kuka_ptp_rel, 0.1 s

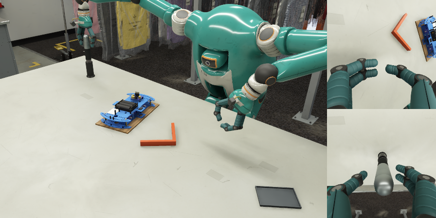R joints 91 117 -71 78 111 -89 73, 389 -646 191, 1 0 -100, 3 -100 0, 64, tips 0 -41 145, 12 40 147, -12 40 147. L joints 70 103 -52 122 -71 44 -64, 469 265 94, 27 -47 -84, -20 -88 43, 14, tips 0 17 129, 12 -15 131, -12 -15 131. Torso joints 378. Base. Camera 1273 739 651, -64 -60 -48, -68 73 0

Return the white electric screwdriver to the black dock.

R: PTP_REL {A1 0.94, A2 -0.65, A3 2.62, A4 -1.76, A5 -1.34, A6 -3.54, A7 -0.11}
R: GRIP(63.4)
L: GRIP(14.2)
